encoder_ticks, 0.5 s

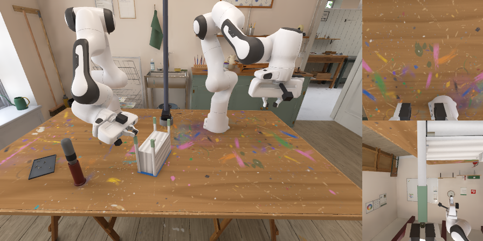R joints 3 4 16 146 112 57 29, 498 -90 219, 27 92 -30, -96 29 1, 6. L joints -44 -30 23 146 13 62 -30, 430 491 330, 1 0 -100, 0 -100 0, 27. Camera 1107 108 591, -89 0 -45, -1 100 1
2077,2089,2226,3714,3320,2698,2384,6,1542,1710,2311,3713,2199,2751,1702,27

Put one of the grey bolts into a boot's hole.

2047,2152,2206,3721,3354,2865,2294,0,1542,1710,2311,3713,2199,2751,1702,27
